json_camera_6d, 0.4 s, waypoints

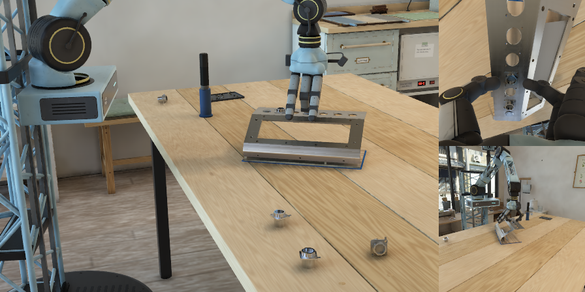R 248 -103 1801, 2 95 30, -29 30 -91, 41, tips 0 -34 158, 30 124 158, 0 31 160, -30 125 157. Camera 579, -3 -95 -31
{"arm": {"position": [0.248, -0.103, 1.801], "rotation": [0.957, 0.066, -0.282, -0.289, 0.298, -0.910], "gripper": 0.041, "thumb": [0.000, -0.034, 0.158], "index": [0.030, 0.124, 0.158], "middle": [0.000, 0.031, 0.160], "ring": [-0.030, 0.125, 0.157]}}

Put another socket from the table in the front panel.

{"arm": {"position": [0.247, -0.118, 1.796], "rotation": [0.957, 0.066, -0.282, -0.289, 0.298, -0.910], "gripper": 0.042, "thumb": [0.000, -0.034, 0.158], "index": [0.030, 0.126, 0.156], "middle": [0.000, 0.030, 0.160], "ring": [-0.030, 0.125, 0.157]}}
